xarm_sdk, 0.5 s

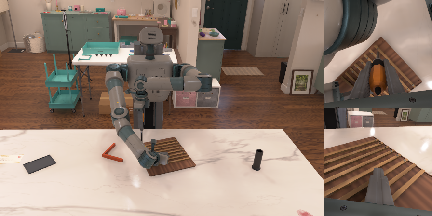R 592 48 790, -76 46 -46, 51 86 0, 0. L 483 -82 930, 0 0 -100, -94 35 0, 27. Base. Camera 1933 -155 1775, -88 12 -45, 12 99 3
right.set_servo_cartesian([592.3, 48.0, 790.4, 179.9, -62.7, 149.1])
right.set_gripper_position(0)
left.set_servo_cartesian([482.7, -82.0, 929.6, 180.0, 0.0, -110.8])
left.set_gripper_position(178)
base.move(0.0, 0.0, 0.0)

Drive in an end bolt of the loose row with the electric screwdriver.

right.set_servo_cartesian([592.4, 47.8, 786.9, 180.4, -62.1, 148.6])
left.set_servo_cartesian([480.5, -89.9, 925.0, 180.0, -0.1, -110.8])
left.set_gripper_position(111)
base.move(0.0, 0.1, 0.0)
